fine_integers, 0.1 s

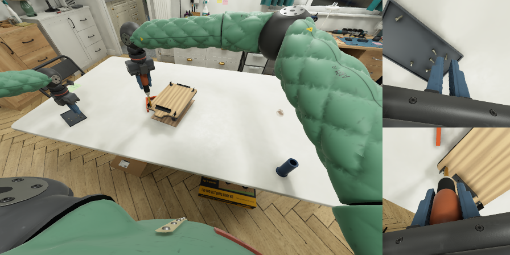R 663 389 219, -2 1 -100, 74 -67 -2, 34. L 548 808 52, 0 0 -100, 0 -100 0, 11. Camera 135 28 602, 63 15 -76, 24 -97 0
66273,38881,21864,-28573,-12704,194,3400,54772,80807,5196,-31374,7,39,1056

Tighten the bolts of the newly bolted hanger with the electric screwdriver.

66378,38853,22182,-28718,-12378,226,0,54799,80828,5177,-31374,6,43,1056
